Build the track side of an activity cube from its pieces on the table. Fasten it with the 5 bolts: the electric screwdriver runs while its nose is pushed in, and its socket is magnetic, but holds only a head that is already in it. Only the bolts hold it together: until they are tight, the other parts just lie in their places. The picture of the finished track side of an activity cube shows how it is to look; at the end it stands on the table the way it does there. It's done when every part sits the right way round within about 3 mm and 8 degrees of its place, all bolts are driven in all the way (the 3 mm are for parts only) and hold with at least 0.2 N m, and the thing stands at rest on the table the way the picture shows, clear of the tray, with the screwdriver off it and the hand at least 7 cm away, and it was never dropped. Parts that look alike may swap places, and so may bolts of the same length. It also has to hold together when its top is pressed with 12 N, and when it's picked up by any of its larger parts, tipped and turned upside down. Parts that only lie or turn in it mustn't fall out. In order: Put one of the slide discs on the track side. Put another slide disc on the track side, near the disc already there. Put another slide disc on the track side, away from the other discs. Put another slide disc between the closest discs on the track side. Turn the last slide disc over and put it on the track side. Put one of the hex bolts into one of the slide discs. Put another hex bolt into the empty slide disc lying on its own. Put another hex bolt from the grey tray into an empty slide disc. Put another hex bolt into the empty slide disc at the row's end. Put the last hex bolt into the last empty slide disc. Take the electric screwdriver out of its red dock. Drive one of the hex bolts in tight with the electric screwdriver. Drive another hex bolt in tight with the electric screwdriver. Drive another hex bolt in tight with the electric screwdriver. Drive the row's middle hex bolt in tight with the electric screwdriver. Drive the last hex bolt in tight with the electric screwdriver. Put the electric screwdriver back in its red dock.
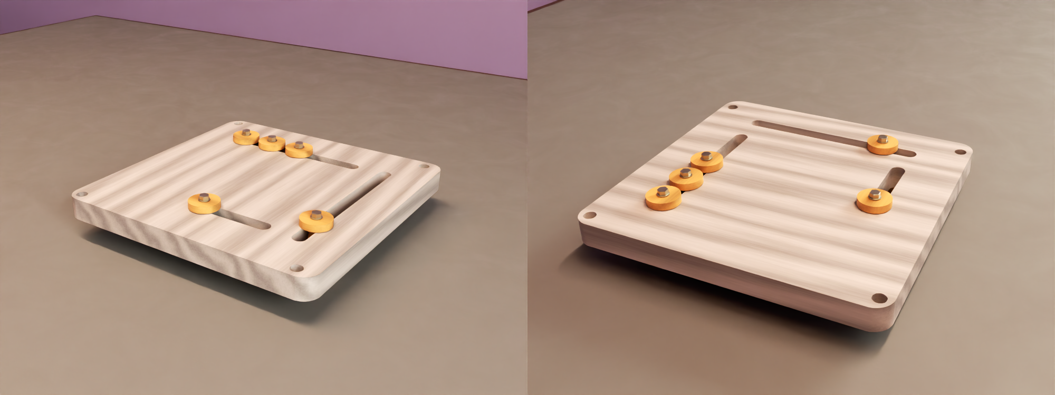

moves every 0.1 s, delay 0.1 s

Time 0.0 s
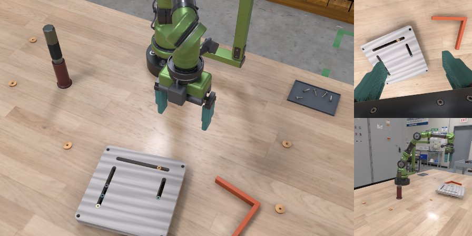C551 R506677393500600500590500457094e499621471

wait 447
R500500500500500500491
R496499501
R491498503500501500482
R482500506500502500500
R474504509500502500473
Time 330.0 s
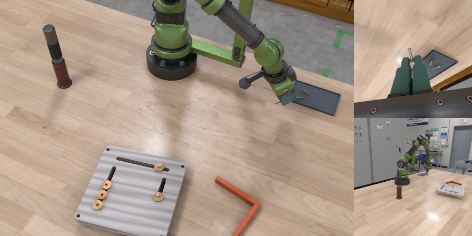C551 R578728451539591511473500596008e499628460

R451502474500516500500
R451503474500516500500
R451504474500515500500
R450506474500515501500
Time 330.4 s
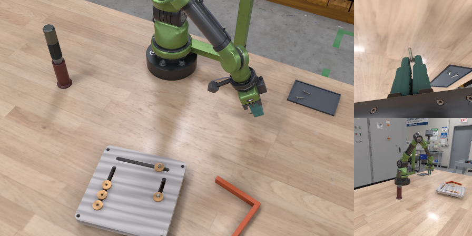C551 R557729440541591502497499600008e485625466

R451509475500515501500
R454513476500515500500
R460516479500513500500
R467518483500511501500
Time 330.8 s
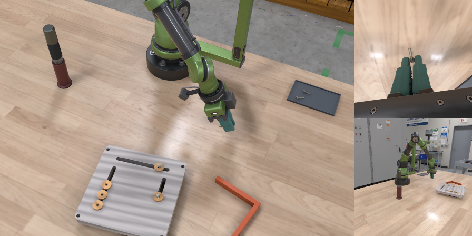C551 R537733429540591493519499598008e474625469

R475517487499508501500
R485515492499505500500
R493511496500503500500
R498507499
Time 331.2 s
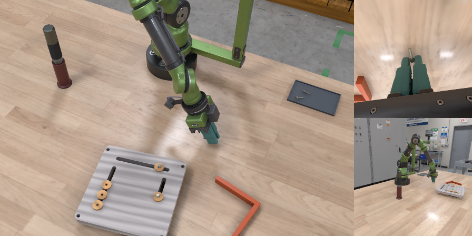C551 R528740424539591489529500596008e470629467

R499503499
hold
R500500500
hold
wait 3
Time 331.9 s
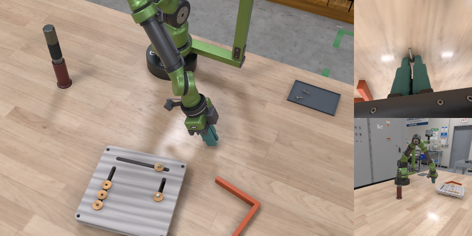C551 R528742424539591489529500596008e470629466

R500500500500500500514
R500500500500500500512
hold
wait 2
R500500500500500502500
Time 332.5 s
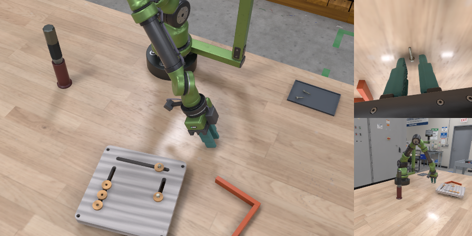C551 R528742424539591489529500596020e470629466

R500500500501500504500
R500501501503500508500
R499501501505500513500
R498500501505500517505
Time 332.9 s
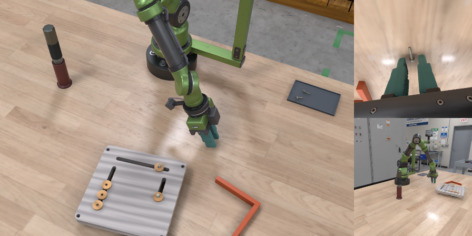C551 R528742424533594490529499596020e475628465

R498499500505500518500
R498499500505500518500
R497499500506500518500
R497499500506500518500
